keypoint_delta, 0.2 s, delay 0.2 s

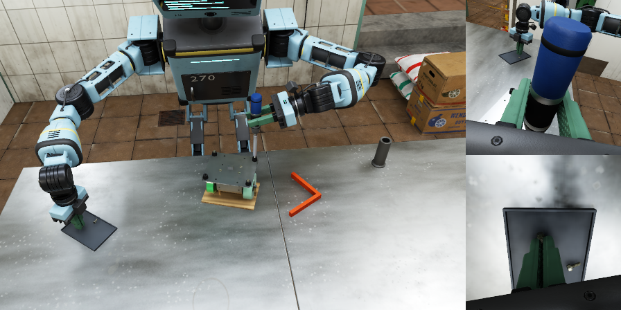R -505 932 715, 0 100 0, 30 0 95, 3. L 35 666 882, -96 25 -10, -10 0 99, 31. Base. Camera 948, -2 67 74, 100 3 0

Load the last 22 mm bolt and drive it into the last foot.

R512473517496496479489500471 L499507500504501469498502530
